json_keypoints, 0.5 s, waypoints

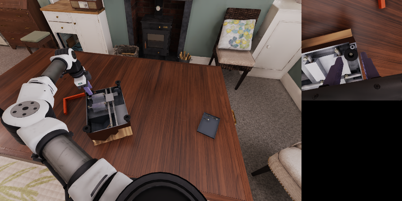R 740 456 145, 13 -8 -99, 87 49 7, 40. Base. Head 11 48. Camera 247 15 686, 66 13 -74, 19 -98 0
{"arm": {"points": [725.0, 466.0, 263.9, 714.2, 441.3, 143.1, 766.3, 470.8, 147.4]}, "base": [0.0, 0.0, 0.000], "head": [0.189, 0.839]}

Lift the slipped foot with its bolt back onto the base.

{"arm": {"points": [725.6, 466.2, 250.3, 714.8, 441.6, 129.5, 767.0, 471.0, 133.8]}, "base": [0.0, -0.1, 0.000]}
